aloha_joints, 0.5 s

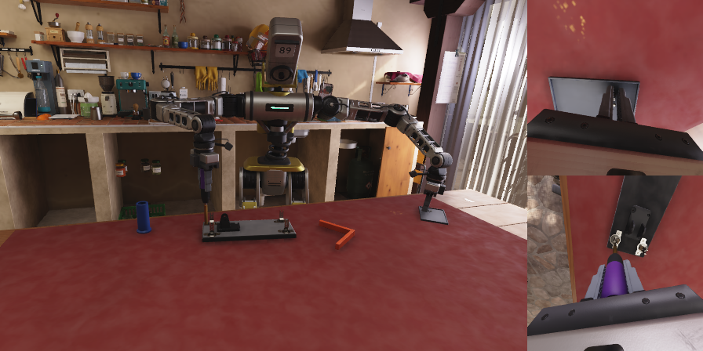R joints 88 56 -93 99 -92 86 -82, 455 -274 917, 0 0 -100, 82 57 0, 30. L joints 19 87 -52 70 104 -64 -147, 282 606 776, -6 -9 -99, -83 56 0, 8. Torso joints 400. Base. Camera 1499 -140 1274, -96 6 -29, 5 100 3
[0.334, 1.525, -0.906, 1.224, 1.807, -1.111, -2.569, 0.07, 1.538, 0.977, -1.617, 1.732, -1.603, 1.501, -1.426, 0.27, 0.400, 0.000, 0.000, 0.000]

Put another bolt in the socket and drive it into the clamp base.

[0.333, 1.522, -0.906, 1.222, 1.804, -1.109, -2.568, 0.00, 1.528, 0.976, -1.622, 1.730, -1.607, 1.489, -1.428, 0.00, 0.400, 0.000, 0.000, 0.000]
